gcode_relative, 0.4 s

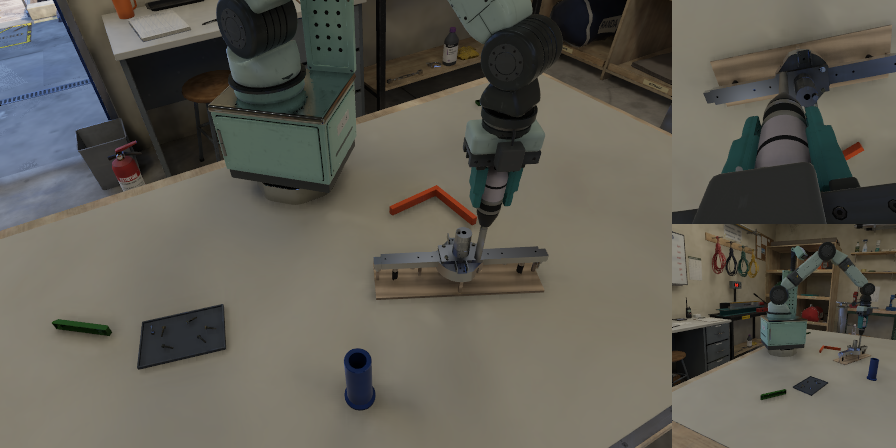R 221 446 214, 0 0 -100, 32 -95 0, 36. Camera 799 422 670, -68 -28 -68, -32 94 -7

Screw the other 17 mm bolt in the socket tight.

G91 G1 X0.1 Y-0.1 Z8.3 A0.0 B0.0 C0.0 S0.0
